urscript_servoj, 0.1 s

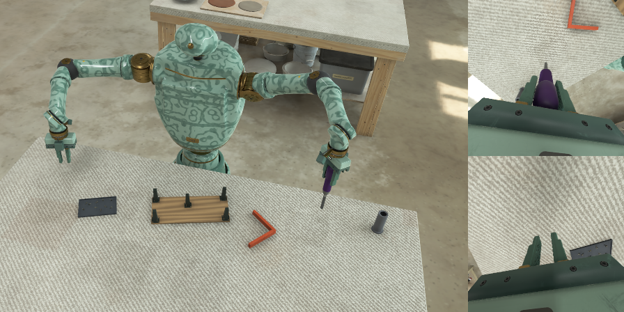R joints 86 80 -83 101 115 -95 33, 458 -458 107, 5 3 -100, -29 96 2, 21. L joints -19 124 13 64 -87 103 -96, 479 593 298, 0 0 -100, -76 -65 0, 35. Torso joints 256. Base. Camera 1794 445 1441, -76 -12 -65, -21 98 7
servoj([1.5022, 1.3912, -1.4556, 1.7701, 2.0064, -1.6567, 0.5791]) # right
rq_move(206) # right
servoj([-0.3393, 2.1602, 0.2330, 1.1117, -1.5171, 1.7954, -1.6784]) # left
rq_move(174) # left
set_torso([0.256])
set_base([0.000, 0.000, 0.0000])

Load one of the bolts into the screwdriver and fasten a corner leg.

servoj([1.5052, 1.3343, -1.4628, 1.7528, 1.9915, -1.6614, 0.7142]) # right
rq_move(237) # right
servoj([-0.3396, 2.1619, 0.2331, 1.1098, -1.5167, 1.7976, -1.6801]) # left
rq_move(197) # left
set_base([0.000, 0.000, -0.0001])
